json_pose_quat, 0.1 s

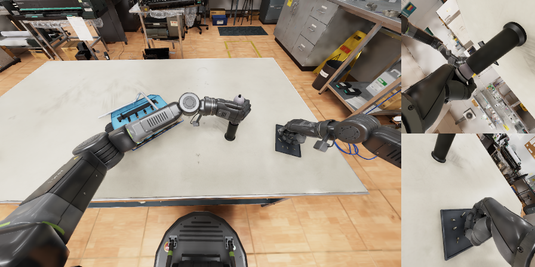R 478 -363 764, 5 -3 -100, 83 56 3, 0, tips 18 40 106, 19 53 108, 7 43 72, -10 40 64, -21 39 58. L 539 -172 904, 63 -77 -8, 77 62 11, 0, tips 35 -60 105, 19 -35 71, 6 -34 71, -9 -30 68, -21 -28 67. Base. Camera 158 -3 1252, 59 1 -81, 1 -100 -1
{"right": {"position": [0.478, -0.363, 0.764], "rotation": [0.027, 0.468, 0.883, 0.000], "gripper": 0.000, "thumb": [0.018, 0.040, 0.106], "index": [0.019, 0.053, 0.108], "middle": [0.007, 0.043, 0.072], "ring": [-0.010, 0.040, 0.064], "little": [-0.021, 0.039, 0.058]}, "left": {"position": [0.539, -0.172, 0.904], "rotation": [0.628, 0.350, 0.646, -0.256], "gripper": 0.000, "thumb": [0.035, -0.060, 0.105], "index": [0.019, -0.035, 0.071], "middle": [0.006, -0.034, 0.071], "ring": [-0.009, -0.030, 0.068], "little": [-0.021, -0.028, 0.067]}, "base": [0.000, 0.000, 0.000]}

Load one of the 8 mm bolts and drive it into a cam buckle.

{"right": {"position": [0.478, -0.362, 0.767], "thumb": [0.019, 0.043, 0.105], "index": [0.020, 0.049, 0.106], "middle": [0.007, 0.043, 0.069], "ring": [-0.010, 0.040, 0.061], "little": [-0.021, 0.039, 0.055]}, "left": {"position": [0.537, -0.170, 0.904], "rotation": [0.623, 0.353, 0.649, -0.255], "thumb": [0.034, -0.063, 0.103], "index": [0.020, -0.047, 0.057], "middle": [0.005, -0.044, 0.053], "ring": [-0.010, -0.041, 0.046], "little": [-0.023, -0.040, 0.044]}}
